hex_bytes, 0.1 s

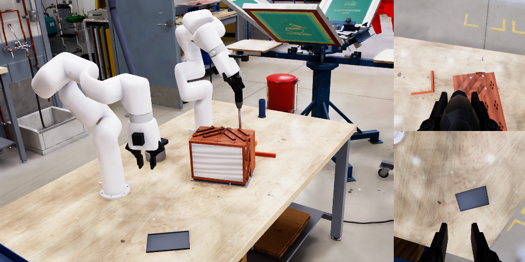R -209 617 1229, 0 100 0, 97 0 -23, 34. L 135 507 1660, 46 86 -24, -46 0 -89, 34. Camera 907, -3 39 92, 100 7 0

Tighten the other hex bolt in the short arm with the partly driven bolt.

8008008008008008009D4800800800800800800FFF
